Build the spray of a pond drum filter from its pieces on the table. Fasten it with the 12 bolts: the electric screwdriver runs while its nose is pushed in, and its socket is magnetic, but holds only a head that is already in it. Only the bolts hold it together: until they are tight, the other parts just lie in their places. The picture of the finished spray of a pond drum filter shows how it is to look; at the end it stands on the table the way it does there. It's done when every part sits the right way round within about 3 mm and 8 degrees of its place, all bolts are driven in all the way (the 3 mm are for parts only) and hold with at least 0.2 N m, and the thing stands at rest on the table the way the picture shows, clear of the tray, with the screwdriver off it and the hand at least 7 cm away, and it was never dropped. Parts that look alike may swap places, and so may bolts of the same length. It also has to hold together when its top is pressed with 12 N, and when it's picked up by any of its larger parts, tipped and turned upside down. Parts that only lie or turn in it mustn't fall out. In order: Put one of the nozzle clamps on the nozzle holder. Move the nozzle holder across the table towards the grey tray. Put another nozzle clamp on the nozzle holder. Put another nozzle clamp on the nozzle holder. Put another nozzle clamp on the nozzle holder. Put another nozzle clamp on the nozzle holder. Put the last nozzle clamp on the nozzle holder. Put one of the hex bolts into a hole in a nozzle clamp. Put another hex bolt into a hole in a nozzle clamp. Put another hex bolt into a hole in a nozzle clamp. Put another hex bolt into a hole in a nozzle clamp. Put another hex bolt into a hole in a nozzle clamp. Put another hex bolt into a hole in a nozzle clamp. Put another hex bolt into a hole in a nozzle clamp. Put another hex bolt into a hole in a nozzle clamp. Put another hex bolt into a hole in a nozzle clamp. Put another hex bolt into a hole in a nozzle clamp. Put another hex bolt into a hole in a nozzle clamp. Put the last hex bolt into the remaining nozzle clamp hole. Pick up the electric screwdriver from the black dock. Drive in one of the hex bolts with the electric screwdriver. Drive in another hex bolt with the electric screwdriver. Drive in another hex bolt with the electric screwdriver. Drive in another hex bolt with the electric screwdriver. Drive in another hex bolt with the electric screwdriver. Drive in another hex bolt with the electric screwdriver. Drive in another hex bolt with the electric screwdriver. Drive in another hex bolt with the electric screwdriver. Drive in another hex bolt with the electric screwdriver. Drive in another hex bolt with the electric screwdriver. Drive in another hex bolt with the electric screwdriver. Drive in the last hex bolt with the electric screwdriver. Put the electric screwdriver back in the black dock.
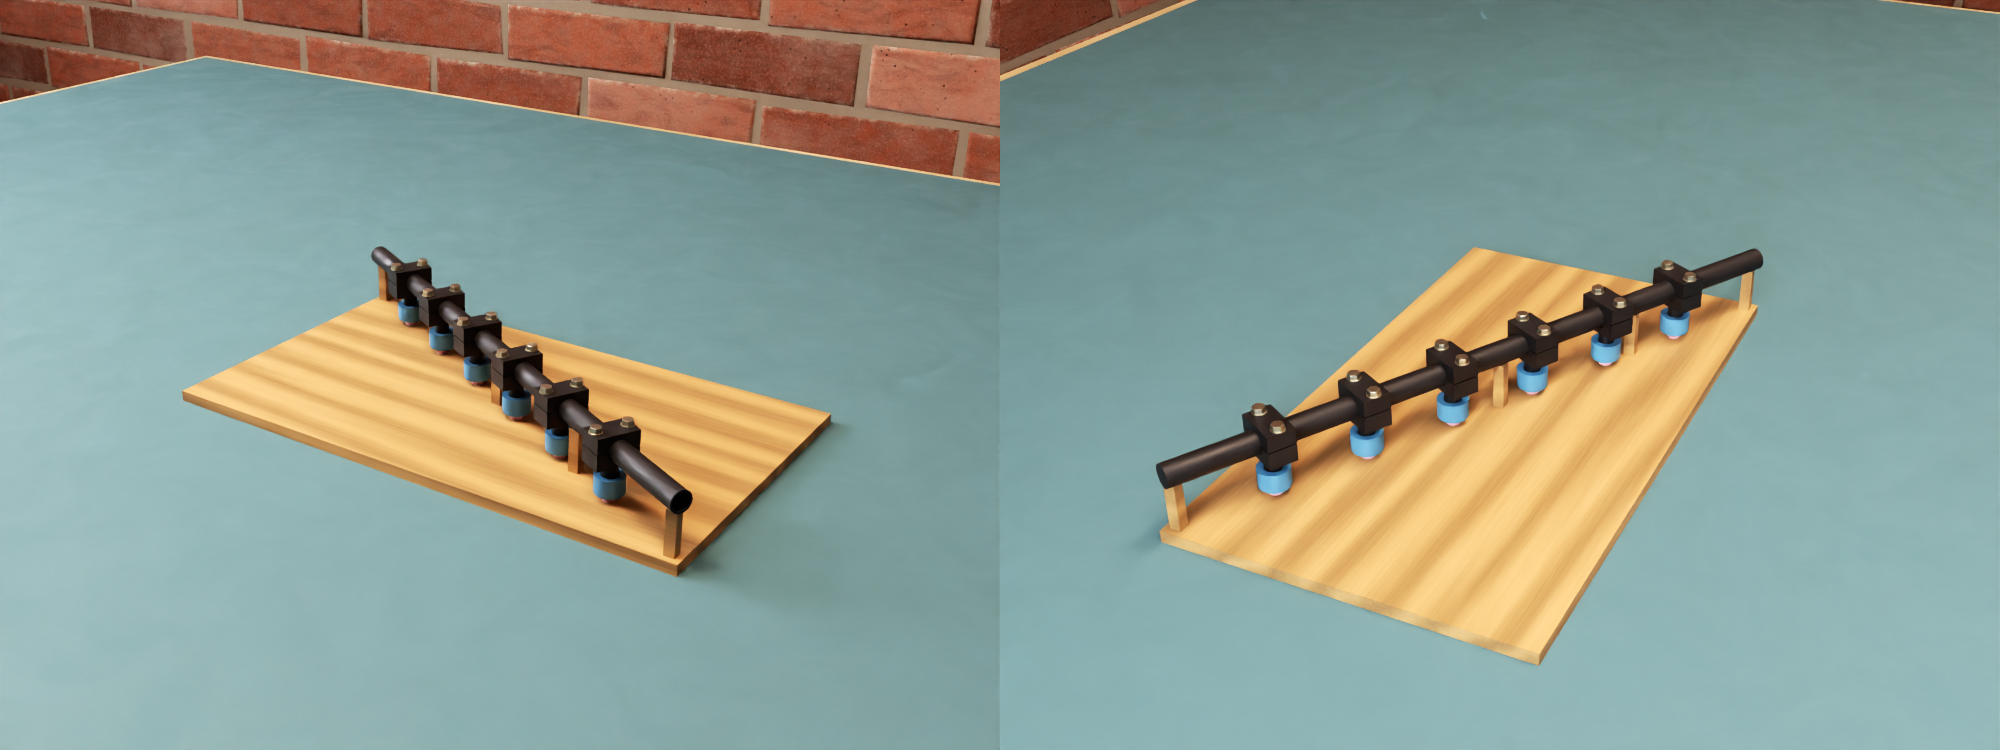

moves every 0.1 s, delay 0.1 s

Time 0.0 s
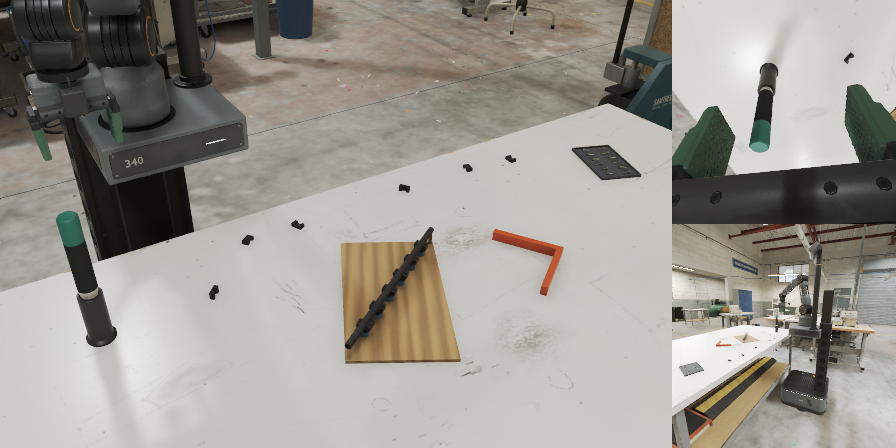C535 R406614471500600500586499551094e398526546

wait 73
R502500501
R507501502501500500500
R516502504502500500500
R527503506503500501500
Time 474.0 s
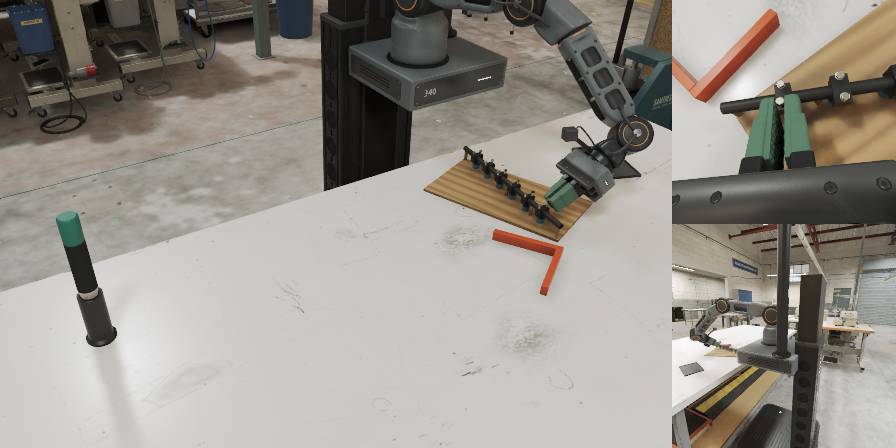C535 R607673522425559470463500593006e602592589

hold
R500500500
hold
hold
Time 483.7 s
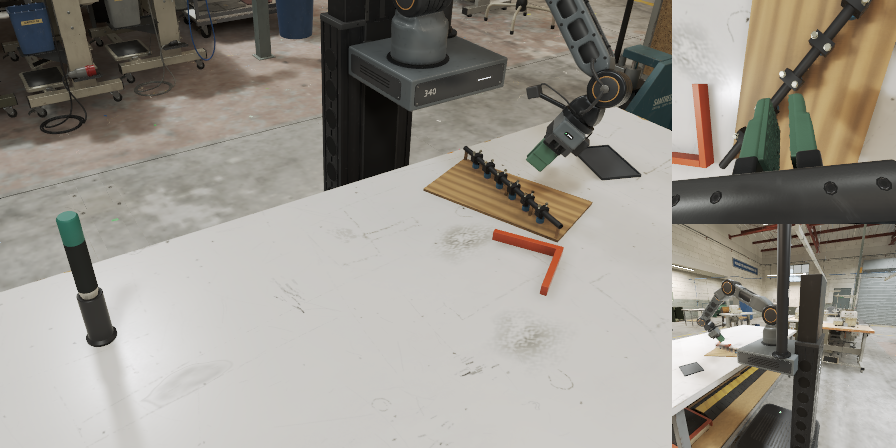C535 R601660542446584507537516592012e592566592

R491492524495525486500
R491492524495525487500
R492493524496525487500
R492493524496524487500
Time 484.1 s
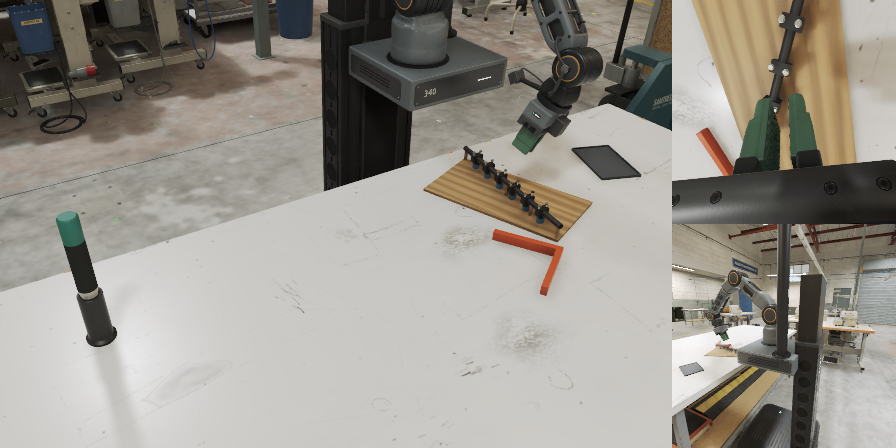C535 R597657552469594516571511570012e583553597

R492495520496521488500
R494497516496517491500
R496500511498511494500
R498502506499507496500
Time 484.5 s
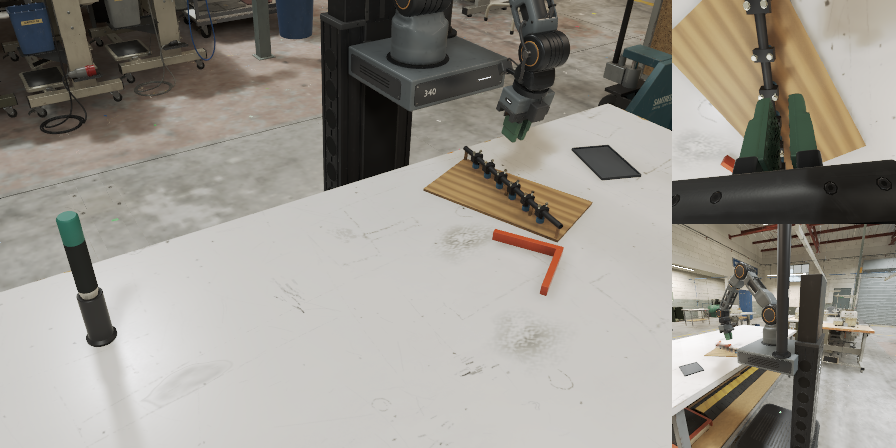C535 R594655561490598516589502545012e575543603

R499502502
hold
hold
hold
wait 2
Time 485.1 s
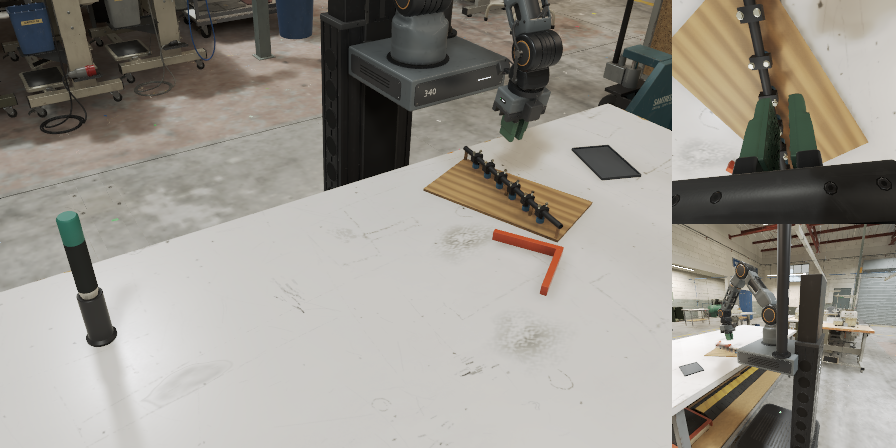C535 R594656561493598516591500542012e574542604

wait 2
B499500502
R502500501 B495500507
R505500503500499500500 B490500514
R508499506500497500500 B485500521
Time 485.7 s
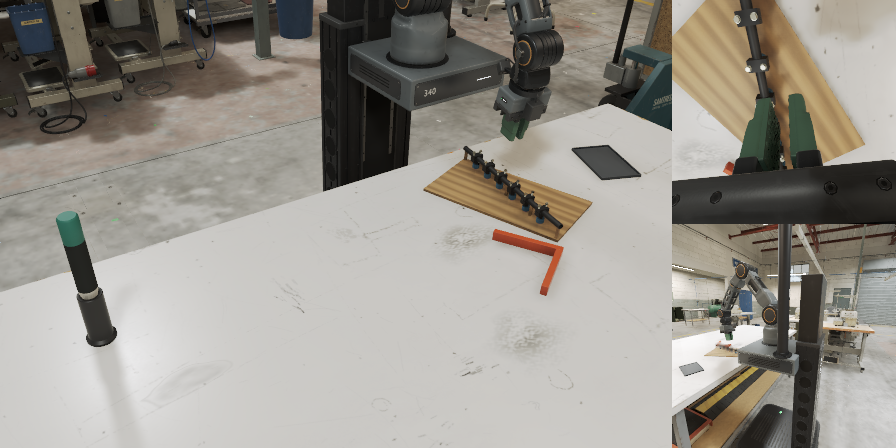C535 R595656563493598516590500543012e574542605

R510500506500497500500 B480499528
R510500506500497500500 B475499535
R510500507500497500500 B470499540
R509499506500497500500 B465499545
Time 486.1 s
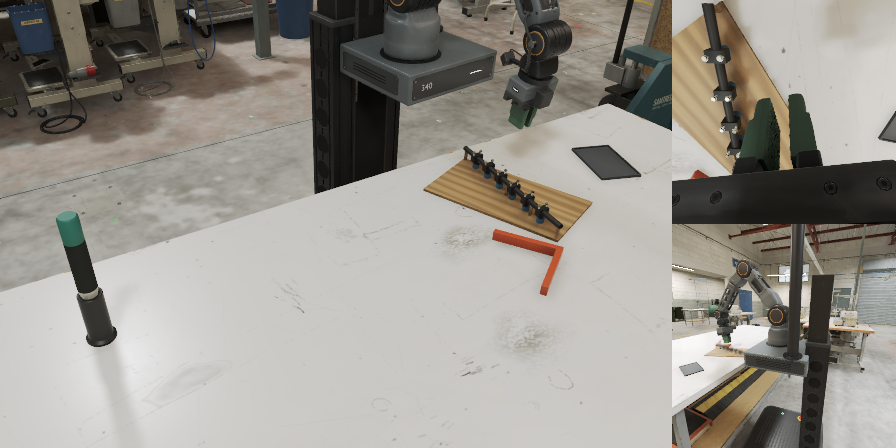C535 R603656579490598515583500555012e576542616

R508499506500497500500 B462498551
R508500507 B458498558
R508500508500498500500 B454497561
R506500507500497499500 B450497565
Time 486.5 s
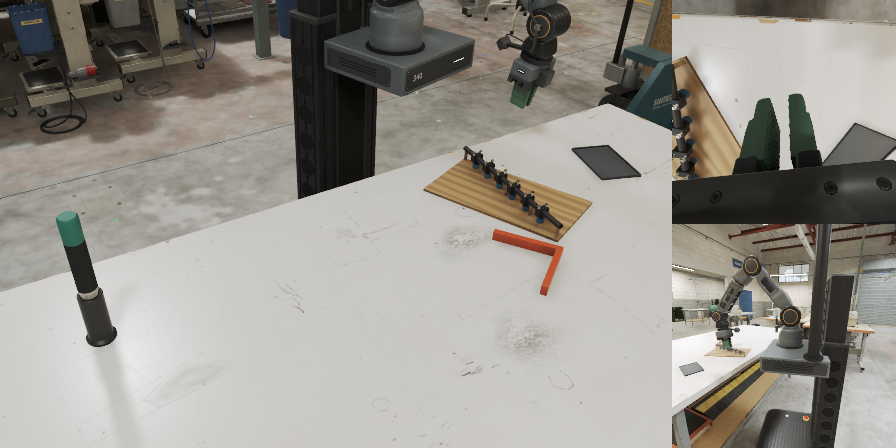C535 R609656608487598513571500571012e575542636

R505499507 B448497569
R504500506500498500500 B446496572
R504500506 B444496577
R503500506500499500500 B441496578
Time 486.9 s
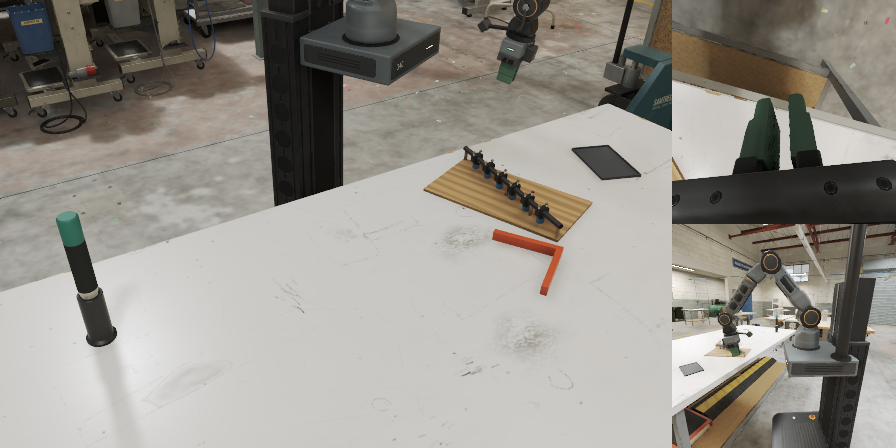C535 R607656645485598509550500586012e568542663

R502500504500499500500 B439495580
R501499504500499500500 B439495582
R501500503500499500500 B439495581
B438495581
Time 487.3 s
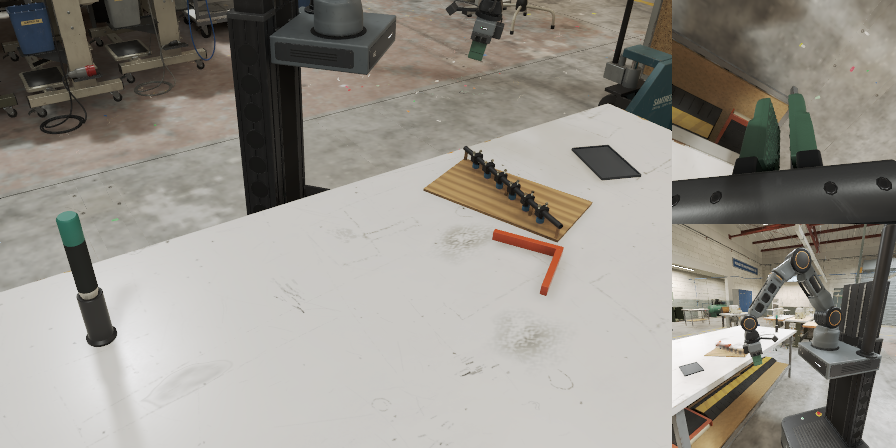C535 R593655685483598505526500597012e551542691

R500500500 B437495583
B439495581
R500500498 B440495580
R500500497 B442495577
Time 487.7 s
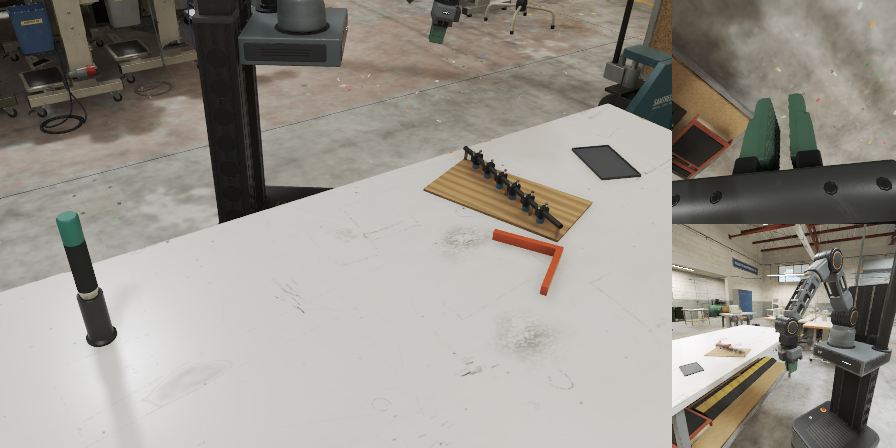C535 R569656718482598500500500600012e526542714

R501500496 B443495574
R501500495500501500500 B445496571
R501500494500502500500 B448496567
R501500493 B452496564
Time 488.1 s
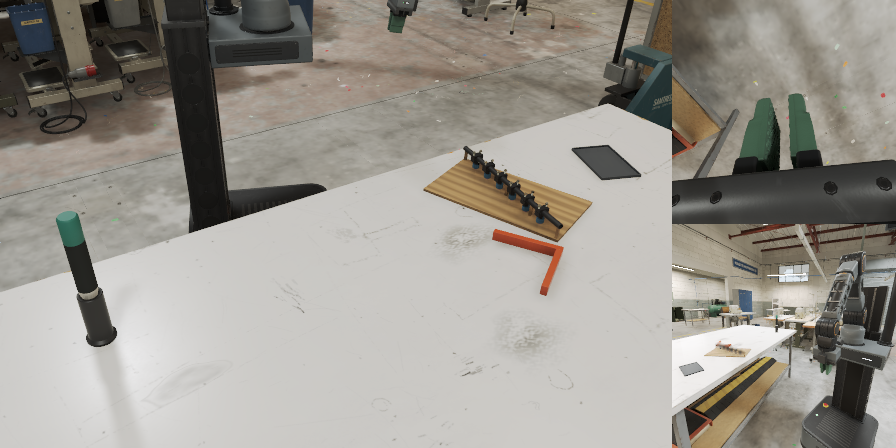C535 R541656740482598496479500598012e500542727

R502500493500501500500 B455496561
R503500492500502500500 B458497554
R504500491501503500500 B462497548
R504500490501503500500 B467498542
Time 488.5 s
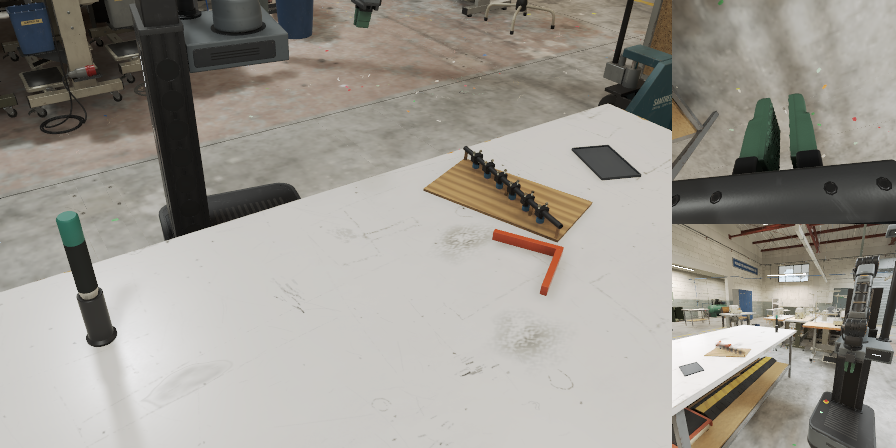C535 R517656751483598493463500593012e477542733

R505500490500502500500 B471498536
R505500489499502500500 B475498529
R505500490500503500500 B480499523
R506501489500503500500 B485499515
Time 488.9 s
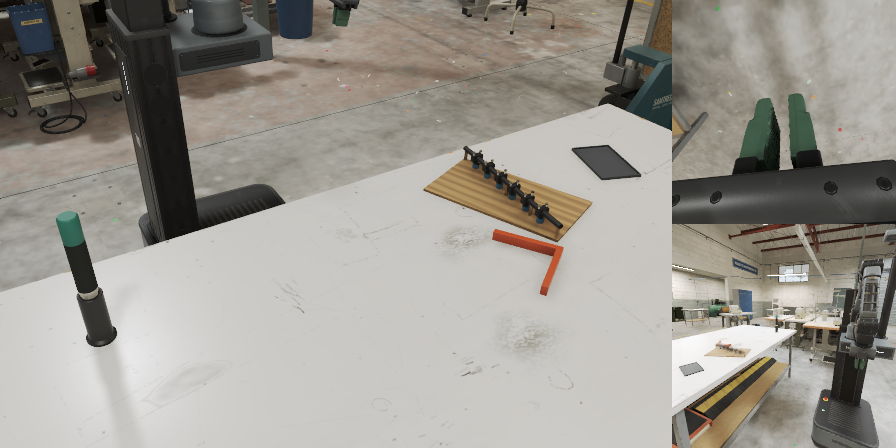C535 R502655753484598492456500590012e462542732

R506501489500503500500 B490499510
R505500491500503500500 B495499506
R504500492500503500500 B496499503
R504500494 B490499502
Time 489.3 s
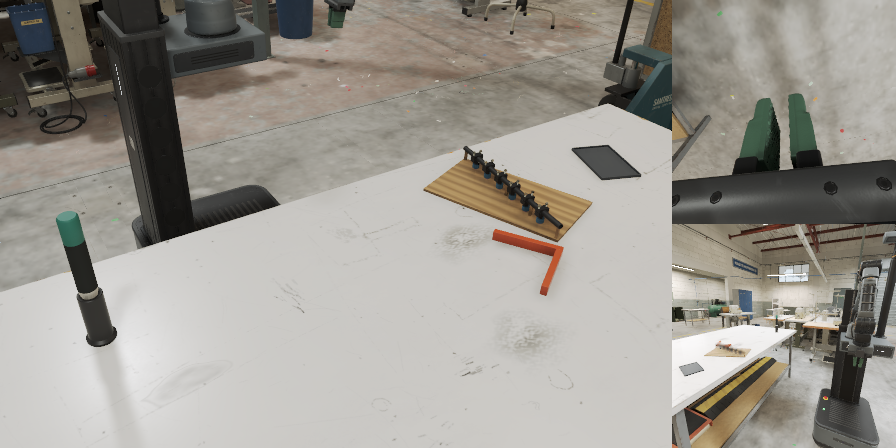C535 R500656749484598493458500591012e458542730

R501499496 B485499501
R500499496500501500500 B489499497
R503501495 B496499493
R505502496500502500500 B500499491
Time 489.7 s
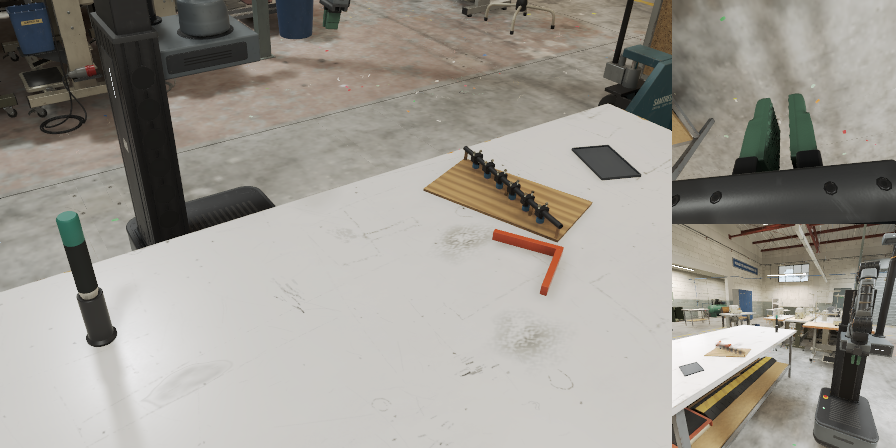C535 R496655745484598493459500591012e454542727

R502500496 B501499487
R501499494500501500500 B500499480
R504500492500502500500 B500499474
R504500490500503500500 B500499467
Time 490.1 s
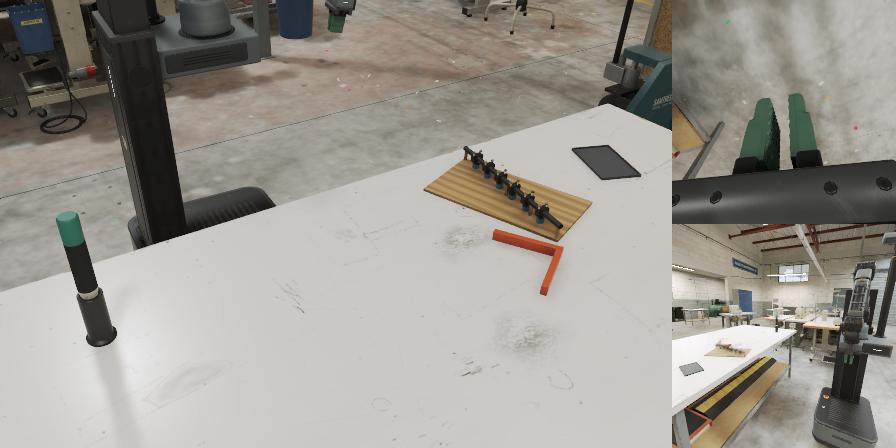C535 R500656738483598494466500594012e456542723

R504500489500503500500 B500499460
R503500488500503500500 B500499454
R502500488500503500500 B500499447
R502500490500503500500 B499499443
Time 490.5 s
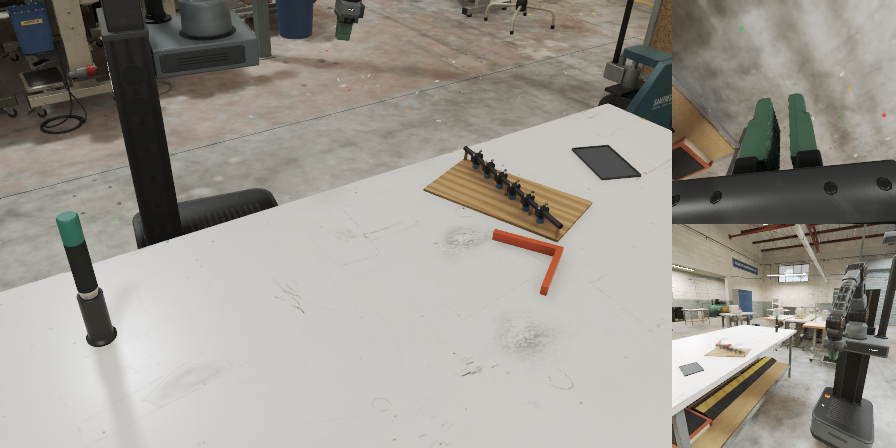C535 R505656722483598497481499598012e459542713

R501500491500503500500 B499499438
R500500491 B499499433
R501500491500502500500 B500499429
R500500492500502500500 B500499426
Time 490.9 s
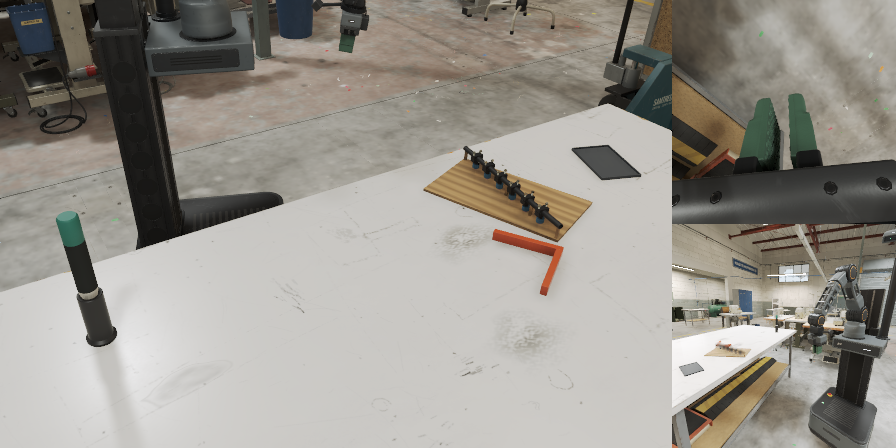C535 R507656693483598502506499600012e461542698

R499500493500502500500 B499499423
R499500494 B499499421
R499499495500501500500 B499499418
R499500496 B499499417
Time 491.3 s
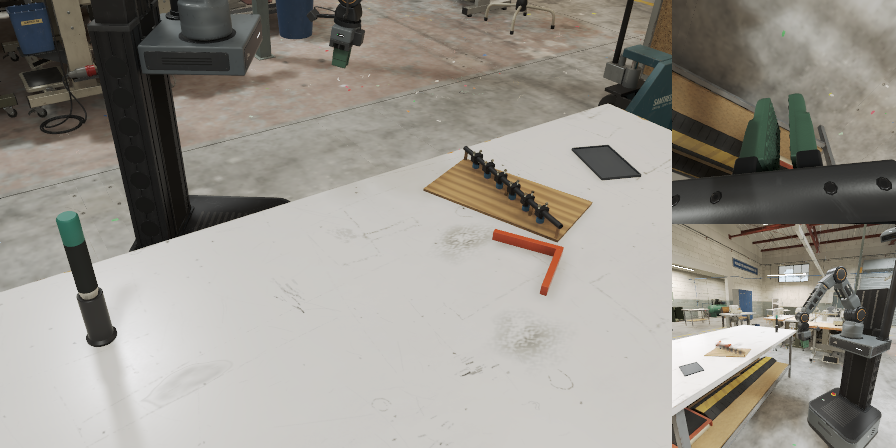C535 R502656664484598506532499595012e459542682

R498500497500501500500 B499499416
R499500498 B499499416
R500500499 B499499417
B499499418
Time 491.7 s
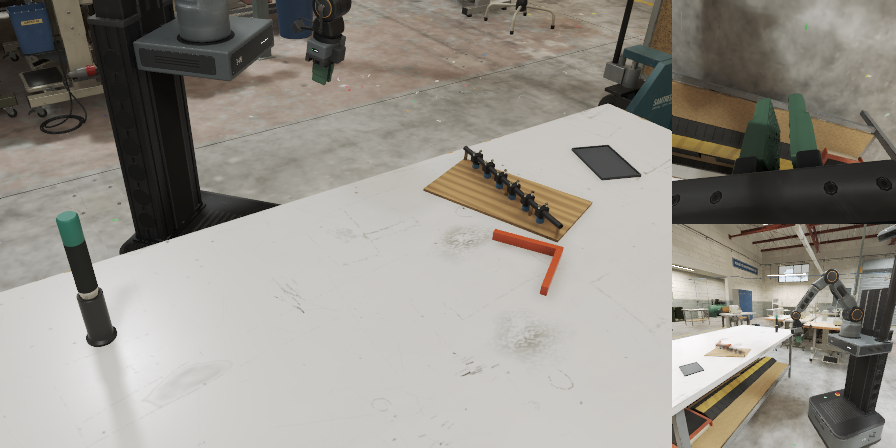C535 R490656637486598511556499583012e452542666

B498498419
R501500501 B498498420
R501500502 B499498423
R502500503500499501500 B499498426
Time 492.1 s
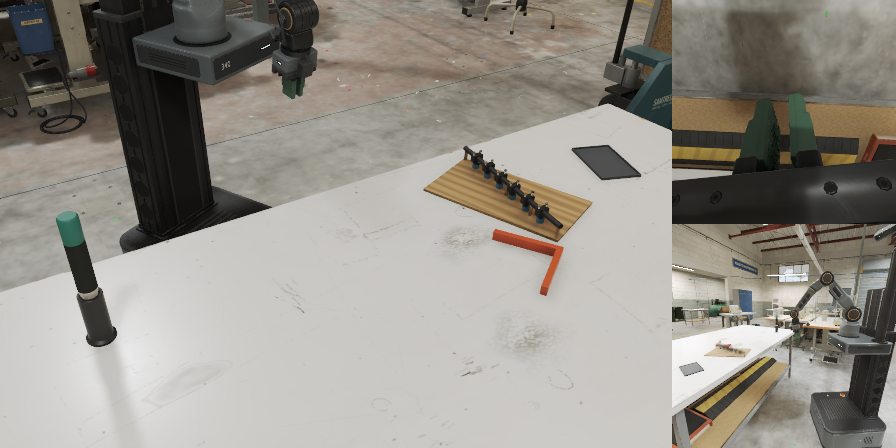C535 R472656616489598514575499567012e443542653

R504500504500498500500 B498498432
R506500504500498500500 B498498436
R506500504500498500500 B498498439
R506500503 B498498444
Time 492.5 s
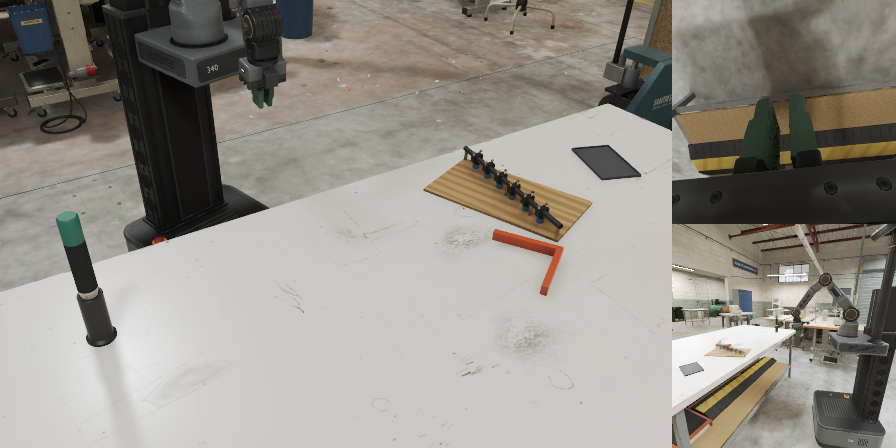C535 R456656603491598516585500552012e433542644

R506499504500498500500 B498498449
R507500504500498500500 B499498455
R509500504500497500500 B499498461
R509500505500497500500 B499498468
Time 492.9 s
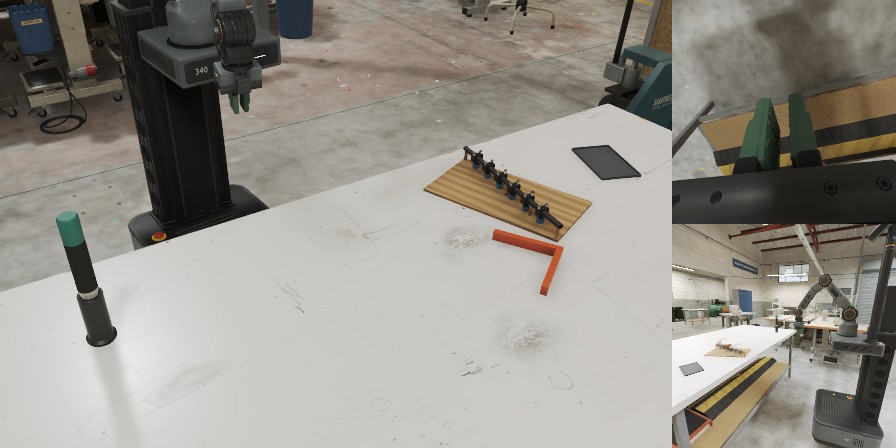C535 R444656597493598517591500541012e426542640

R510500506500497500500 B498498475
R511500505500497500500 B499498481
R510500504500497500500 B499498487
R510500504500497500500
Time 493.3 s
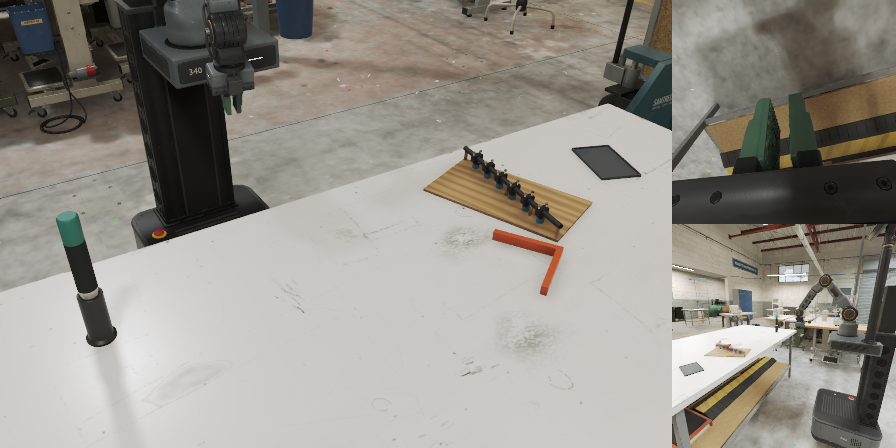C535 R441656596493598517592500539012e423542639

R510500505500498500500
R509500504500498500500
R505500502
R502500501
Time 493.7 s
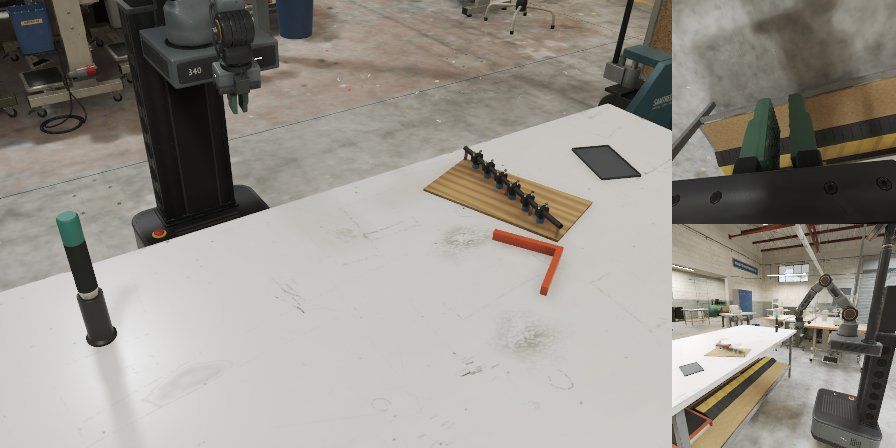C535 R445656598493598516591500542012e425542640

hold
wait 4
B500500500
B501500500
B506500500
